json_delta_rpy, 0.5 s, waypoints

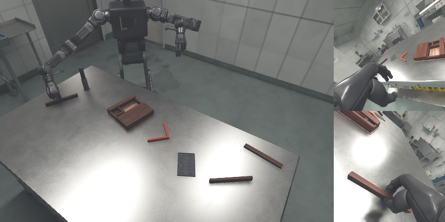R 535 -566 26, 0 0 -100, 94 33 0, 9, tips 15 34 124, 24 57 126, 6 58 125, -10 43 56, -22 42 51. L 491 302 274, 31 -7 -95, -93 20 -32, 37, tips 15 -21 124, 24 -73 125, 6 -73 125, -10 -40 66, -21 -39 60. Base. Camera 1888 -57 1059, -72 14 -68, 19 98 1

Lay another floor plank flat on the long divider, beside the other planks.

{"right": {"position": {"x": 0.2, "y": 13.6, "z": 56.5}, "rotation": {"roll": 0.7, "pitch": 1.4, "yaw": -1.0}, "grip": 0.00, "thumb": {"thumb_x": 2.0, "thumb_y": 18.0, "thumb_z": -6.5}, "index": {"index_x": -2.6, "index_y": -11.4, "index_z": -4.2}, "middle": {"middle_x": -0.5, "middle_y": -7.4, "middle_z": -3.6}, "ring": {"ring_x": -0.3, "ring_y": -0.5, "ring_z": -0.3}, "little": {"little_x": 0.7, "little_y": -0.8, "little_z": 0.7}}, "left": {"position": {"x": 22.1, "y": -85.5, "z": 0.3}, "rotation": {"roll": 5.6, "pitch": -14.2, "yaw": -5.0}, "grip": 0.46, "thumb": {"thumb_x": 0.1, "thumb_y": 4.1, "thumb_z": 0.0}, "index": {"index_x": 0.0, "index_y": -3.0, "index_z": 0.0}, "middle": {"middle_x": 0.0, "middle_y": -3.8, "middle_z": 0.0}, "ring": {"ring_x": 0.0, "ring_y": 0.0, "ring_z": -0.2}, "little": {"little_x": 0.4, "little_y": -0.2, "little_z": -0.6}}}
